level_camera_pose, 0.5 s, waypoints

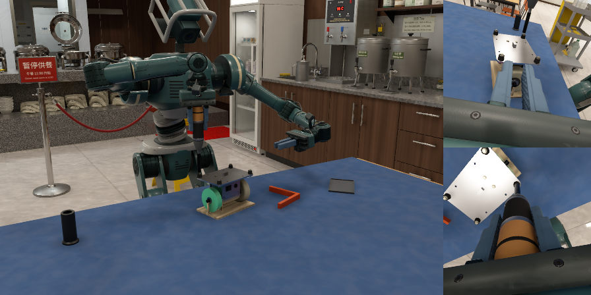R -79 294 1370, 1 100 1, -97 1 -25, 36. L 208 394 1503, -86 12 -49, -50 0 87, 13. Base. Camera 590, 0 26 97, 100 1 0
R480573593501600501403501475036 L552598626414512451450500587013 B500500500

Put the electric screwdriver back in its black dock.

R440567568500600500403500474030 L552598626414513451450500587013
